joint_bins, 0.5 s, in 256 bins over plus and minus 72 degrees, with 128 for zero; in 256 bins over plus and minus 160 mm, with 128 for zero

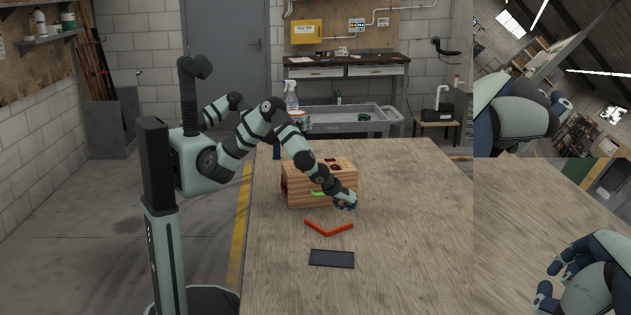R joints 145 19 -70 107 -58 -4 -2, 402 -522 143, 14 26 -96, 87 -50 0, 2, tips 15 29 90, 15 51 92, 5 37 62, -8 34 56. L joints 118 4 51 101 -51 41 10, 464 -203 366, -11 -95 30, -97 5 -22, 0, tips 33 -54 86, 17 -30 64, 5 -28 60, -7 -26 55. Torso joints 598. Base. Camera -539 -1699 892, 39 85 -34, 90 -43 -5

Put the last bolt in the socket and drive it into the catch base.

128 128 128 128 128 128 128 7 128 128 128 128 128 128 128 128 128 128 128 128 131 129 129 129 132 128 131 0 128 128 128 128 128 128 128 128 128 128 128 128 128 128 128 128
